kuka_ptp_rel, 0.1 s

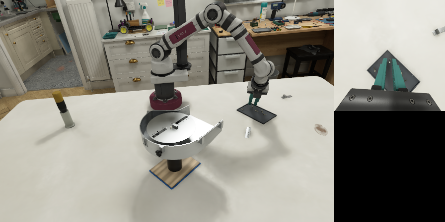R joints -61 52 90 16 61 39, 112 419 33, -43 9 -90, 28 96 -4, 14. Camera 993 50 613, -83 -4 -56, 1 100 -9

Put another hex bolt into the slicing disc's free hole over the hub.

PTP_REL {A1 2.37, A2 2.89, A3 -3.01, A4 1.08, A5 6.50, A6 -5.66}
